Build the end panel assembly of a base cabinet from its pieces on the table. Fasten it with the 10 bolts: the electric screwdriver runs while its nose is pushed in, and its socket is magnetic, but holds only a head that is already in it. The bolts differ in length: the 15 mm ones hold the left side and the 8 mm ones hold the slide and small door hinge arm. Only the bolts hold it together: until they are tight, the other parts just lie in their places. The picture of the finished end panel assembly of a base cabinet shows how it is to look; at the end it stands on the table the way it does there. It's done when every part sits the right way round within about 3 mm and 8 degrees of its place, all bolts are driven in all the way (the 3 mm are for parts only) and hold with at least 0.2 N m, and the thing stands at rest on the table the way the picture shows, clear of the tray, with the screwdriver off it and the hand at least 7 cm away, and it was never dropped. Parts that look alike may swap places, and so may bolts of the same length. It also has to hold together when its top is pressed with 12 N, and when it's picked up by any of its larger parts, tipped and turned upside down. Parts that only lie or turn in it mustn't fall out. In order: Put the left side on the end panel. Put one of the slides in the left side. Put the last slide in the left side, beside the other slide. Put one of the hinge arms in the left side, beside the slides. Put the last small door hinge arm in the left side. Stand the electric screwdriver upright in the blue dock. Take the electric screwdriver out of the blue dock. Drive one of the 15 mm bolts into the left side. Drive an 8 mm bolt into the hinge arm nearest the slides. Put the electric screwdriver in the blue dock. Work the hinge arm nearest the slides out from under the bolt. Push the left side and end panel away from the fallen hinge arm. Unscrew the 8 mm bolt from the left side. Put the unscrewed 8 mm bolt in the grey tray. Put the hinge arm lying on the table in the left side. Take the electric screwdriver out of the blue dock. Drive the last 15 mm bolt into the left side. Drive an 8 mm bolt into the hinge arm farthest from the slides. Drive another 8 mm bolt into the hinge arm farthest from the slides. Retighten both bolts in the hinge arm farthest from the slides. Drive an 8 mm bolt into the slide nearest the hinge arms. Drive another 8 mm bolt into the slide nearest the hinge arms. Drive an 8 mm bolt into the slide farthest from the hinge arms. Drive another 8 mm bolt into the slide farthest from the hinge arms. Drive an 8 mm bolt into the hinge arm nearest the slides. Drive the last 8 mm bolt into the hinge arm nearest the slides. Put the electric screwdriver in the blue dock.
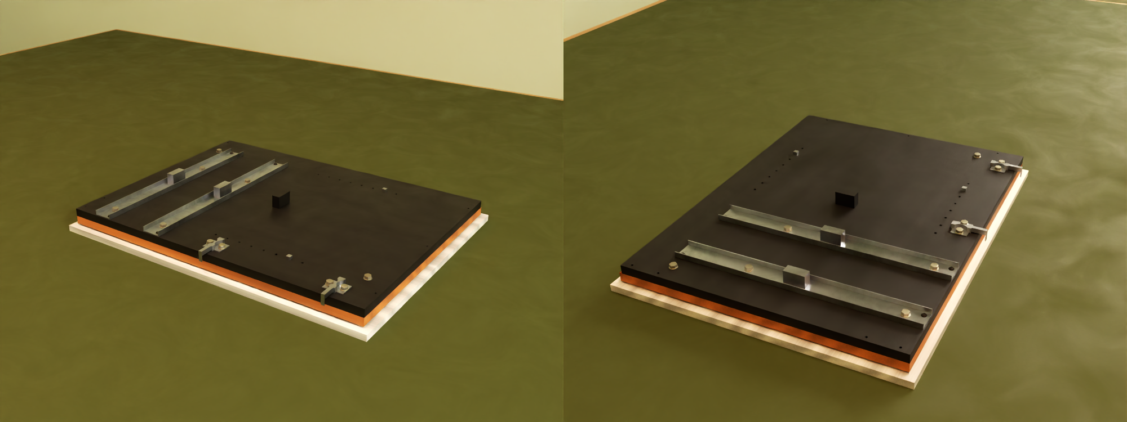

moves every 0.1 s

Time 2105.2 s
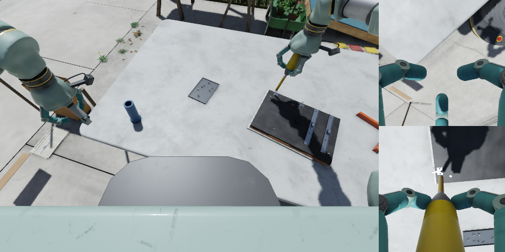C559 R600612381501600498407500463028t500477632i518510632m481510632e603540312 L414608322500600500586500449043t500530633i526485633m474485633e363553274 E500559

R500498498t501520486
Rt501520486
Rt501521485
Rt501521485
Rt501521485
hold
Rt501520486
Rt501520486
hold
Rt501521485
Rt501521485
Rt501521485
Rt501520486
Rt501520486
hold
Rt501521485i474481474
Rt501521485
hold
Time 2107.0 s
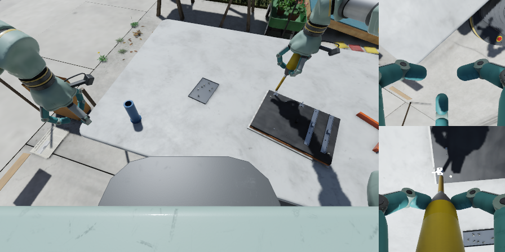C559 R600612381501600498407500462028t500477632i518510632m481510632e603540312 L414608322500600500586500449043t500530633i526485633m474485633e363553274 E500559

Rt501520486
Rt501520486
Rt501520486
Rt501521485
Rt501521485
Rt501520486
Rt501520486
Rt501520486
Rt501521485
Rt501521485
Rt501520486
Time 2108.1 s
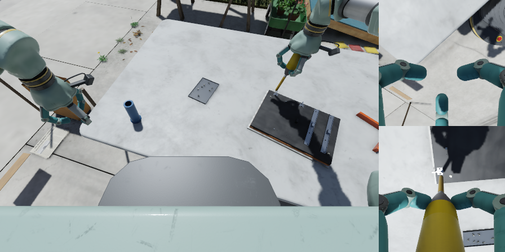C559 R600612381501600498407500462028t500477632i518510632m481510632e603540312 L414608322500600500586500449043t500530633i526485633m474485633e363553274 E500559

Rt501520486
Rt501520486
Rt501521485
Rt501521485
Rt501520486
Rt501520486i475482475
Rt501520486
Rt501521485i474481474
Rt501521485
Rt501520485
Rt501520486i475481475
Rt501520486
hold
Ri474482474
hold
Rt501520485
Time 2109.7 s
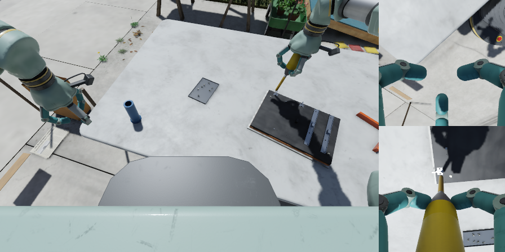C559 R600612381501600498407500462028t500477632i518510632m481510632e603540312 L414608322500600500586500449043t500530633i526485633m474485633e363553274 E500559

Rt501521485
Rt501521485
Rt501520486
Rt501520486
Rt501520486
Rt501521485
Rt501521485
Rt501520485
Rt501520486i475481475
Rt501520486
